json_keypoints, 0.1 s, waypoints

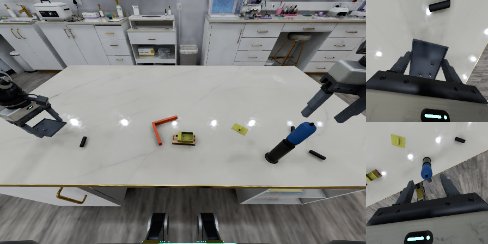R 342 -361 1010, 0 0 -100, -26 -97 0, 66. L 444 554 841, 0 0 -100, -98 20 0, 78. Base. Head 0 48. Camera 119 1 1228, 67 0 -74, 0 -100 0
{"right": {"points": [342.2, -361.5, 1129.6, 353.7, -319.9, 1009.7, 331.3, -402.8, 1009.6]}, "left": {"points": [443.7, 553.9, 960.7, 396.0, 564.1, 840.7, 491.6, 544.2, 840.8]}, "base": [0.0, 0.0, 0.000], "head": [-0.001, 0.837]}

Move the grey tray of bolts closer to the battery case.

{"right": {"points": [341.3, -360.9, 1129.8, 353.5, -320.1, 1009.7, 329.9, -402.6, 1010.0]}, "left": {"points": [420.2, 464.3, 963.4, 378.5, 474.0, 843.1, 463.9, 454.6, 843.8]}, "base": [0.8, 0.0, 0.000], "head": [-0.001, 0.835]}
